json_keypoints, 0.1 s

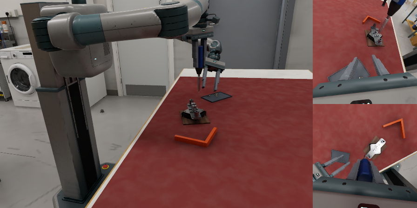R 554 134 237, 0 0 -100, -65 -76 -1, 34. L 595 271 78, -6 -72 -69, -91 -24 33, 56. Base. Camera 672 -957 488, -28 88 -38, 96 27 -6
{"right": {"points": [553.7, 133.8, 356.9, 571.8, 154.7, 237.0, 536.6, 113.6, 236.7]}, "left": {"points": [601.8, 356.9, 161.8, 560.1, 261.7, 90.8, 629.4, 280.0, 66.1]}, "base": [0.0, 0.0, 0.000]}

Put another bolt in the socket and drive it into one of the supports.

{"right": {"points": [539.5, 103.6, 349.8, 557.2, 115.8, 229.7, 520.5, 91.2, 229.9]}, "left": {"points": [610.6, 356.7, 172.6, 569.4, 273.2, 88.0, 631.0, 306.5, 59.1]}}
